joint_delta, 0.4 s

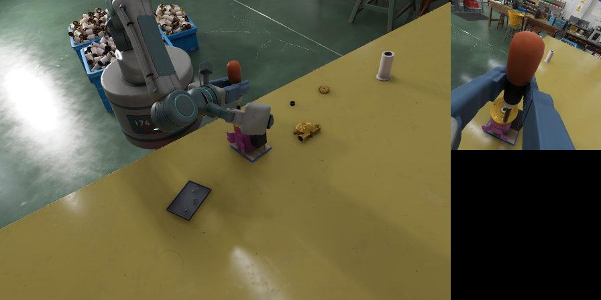R joints -23 39 97 55 95 38, 377 366 240, -74 57 -34, 61 79 0, 28. Torso joints 109. Base. Camera 1142 394 781, -70 -10 -71, -1 99 -13

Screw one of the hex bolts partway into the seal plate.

R500505499499498500472 B500500500
